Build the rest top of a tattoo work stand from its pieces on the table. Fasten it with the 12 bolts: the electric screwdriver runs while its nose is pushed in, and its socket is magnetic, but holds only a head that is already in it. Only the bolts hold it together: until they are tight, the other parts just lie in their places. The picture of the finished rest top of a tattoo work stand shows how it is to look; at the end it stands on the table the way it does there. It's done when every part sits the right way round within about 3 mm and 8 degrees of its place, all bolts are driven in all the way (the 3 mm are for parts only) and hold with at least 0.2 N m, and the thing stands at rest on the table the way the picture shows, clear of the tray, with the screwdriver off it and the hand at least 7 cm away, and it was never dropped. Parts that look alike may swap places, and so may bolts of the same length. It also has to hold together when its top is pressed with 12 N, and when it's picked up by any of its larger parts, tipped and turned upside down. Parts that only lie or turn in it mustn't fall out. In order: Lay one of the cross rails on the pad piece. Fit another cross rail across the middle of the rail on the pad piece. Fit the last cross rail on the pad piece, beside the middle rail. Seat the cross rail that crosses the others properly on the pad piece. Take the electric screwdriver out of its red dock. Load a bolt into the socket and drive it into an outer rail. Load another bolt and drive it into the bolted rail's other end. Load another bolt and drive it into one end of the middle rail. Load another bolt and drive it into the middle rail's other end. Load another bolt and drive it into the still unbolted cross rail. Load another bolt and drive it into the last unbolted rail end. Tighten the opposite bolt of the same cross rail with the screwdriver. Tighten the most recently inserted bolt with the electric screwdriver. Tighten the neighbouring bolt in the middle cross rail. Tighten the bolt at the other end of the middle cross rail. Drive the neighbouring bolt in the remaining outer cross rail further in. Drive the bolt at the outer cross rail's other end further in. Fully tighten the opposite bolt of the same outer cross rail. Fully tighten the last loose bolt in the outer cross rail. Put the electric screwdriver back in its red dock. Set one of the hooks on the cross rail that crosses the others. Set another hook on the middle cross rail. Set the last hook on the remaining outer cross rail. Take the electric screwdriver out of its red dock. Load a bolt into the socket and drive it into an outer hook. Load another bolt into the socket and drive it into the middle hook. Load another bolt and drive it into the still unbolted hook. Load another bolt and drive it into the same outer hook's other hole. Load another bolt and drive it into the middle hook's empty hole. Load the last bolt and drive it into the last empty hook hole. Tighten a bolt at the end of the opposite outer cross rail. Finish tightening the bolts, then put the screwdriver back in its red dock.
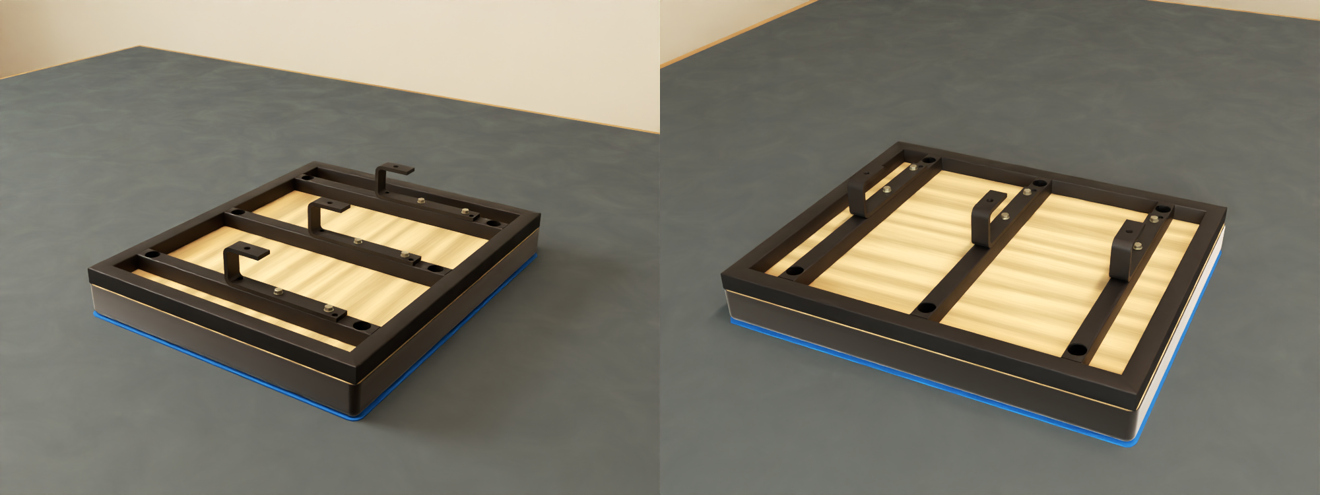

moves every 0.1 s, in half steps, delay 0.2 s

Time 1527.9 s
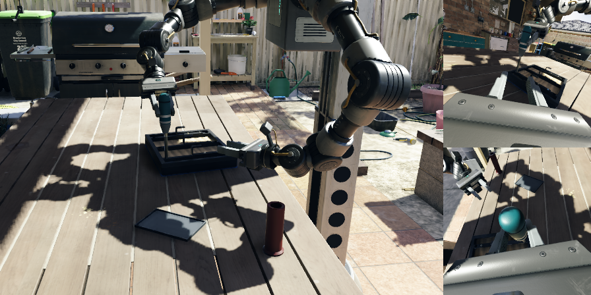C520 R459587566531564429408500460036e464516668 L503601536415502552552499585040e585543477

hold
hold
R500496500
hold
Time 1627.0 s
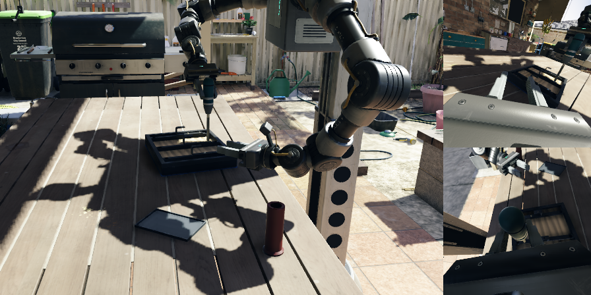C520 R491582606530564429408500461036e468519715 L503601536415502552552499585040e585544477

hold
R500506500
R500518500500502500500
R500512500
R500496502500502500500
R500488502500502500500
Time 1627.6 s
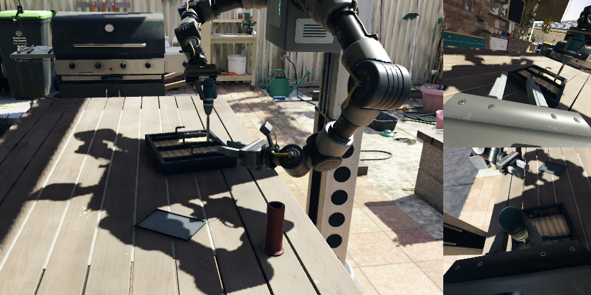C520 R491583606529564429408500462036e469520715 L503601536415502552552499585040e585543477

R498500500500500500500
R498500500
hold
hold
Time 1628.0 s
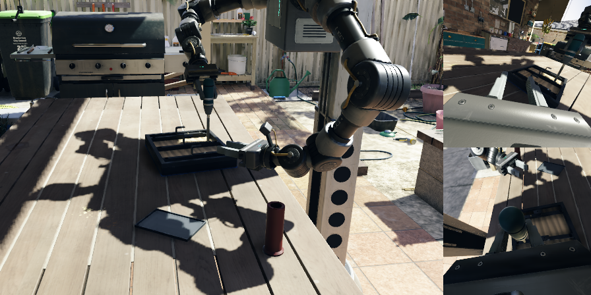C520 R490582606529564429407500462036e469520715 L502601536415502552552499585040e585544477

hold
hold
R500496500500498500500
R500490502500496500500
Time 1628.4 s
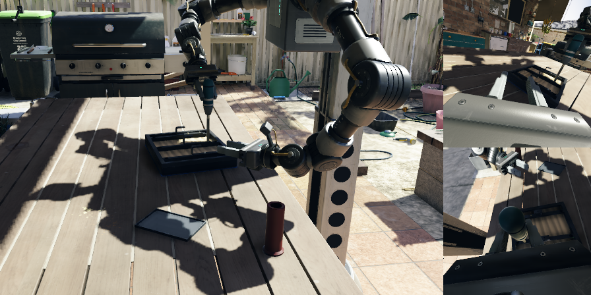C520 R490583606529564429408500462036e469520715 L503601536415502552552499585040e585544477

R500488502500494500500
hold
hold
hold
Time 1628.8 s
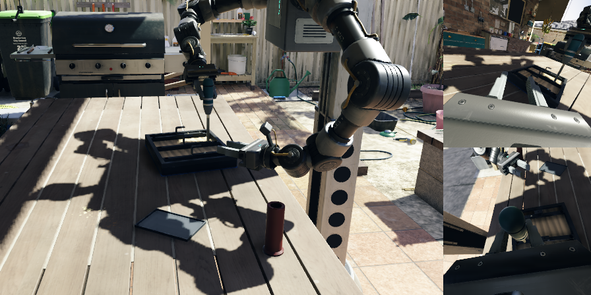C520 R490582606531564430409500459036e468518714 L502601536415502552552499585040e585543477

hold
hold
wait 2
R502506500
R500520500498502500500
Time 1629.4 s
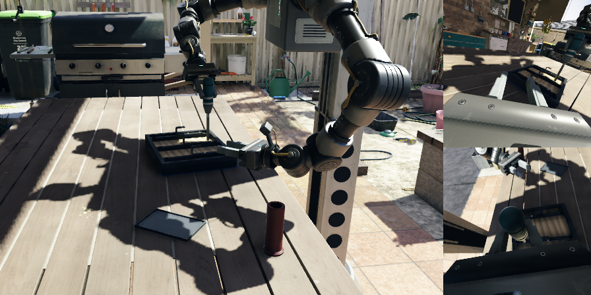C520 R490582606532564430409500459036e468519714 L503601536415502552552499585040e585544477

R500514500
R500494502500502500500
R500486500500502500500
R500502500500500500500
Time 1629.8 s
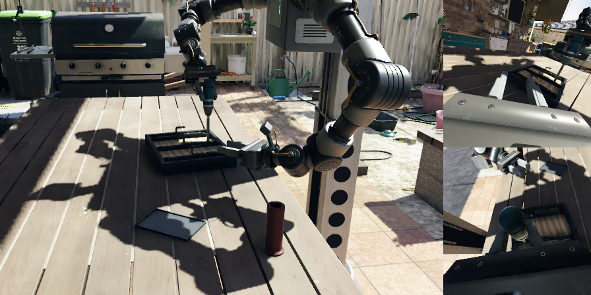C520 R491583606531564430409500459036e469520715 L503601536415502552552499585040e585544477

hold
hold
hold
hold
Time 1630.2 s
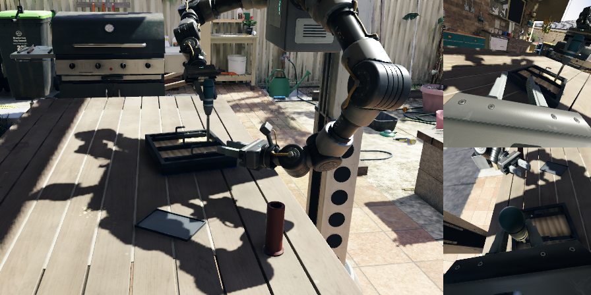C520 R491583606531564430409500459036e469520715 L503601536415502552552499585040e585543477

hold
R500500500
R500488500
R500480500
R500478500
R500490500
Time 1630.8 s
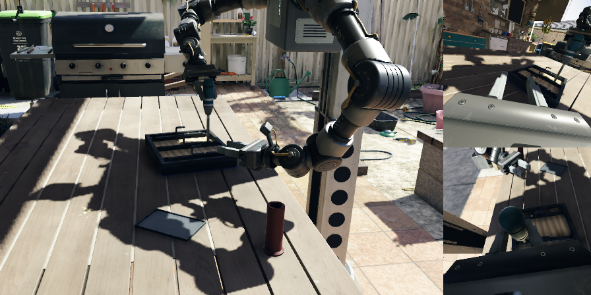C520 R491583606531564430409500459036e469520715 L503601536415502552552499585040e585544477

hold
hold
hold
hold
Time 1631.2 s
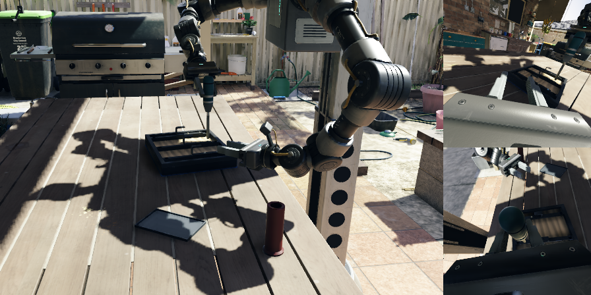C520 R490580606531564430409500459036e468518715 L503601536415502552552499585040e585544477

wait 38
R498494500
R492492497
R481490492
R469492489
R460494486
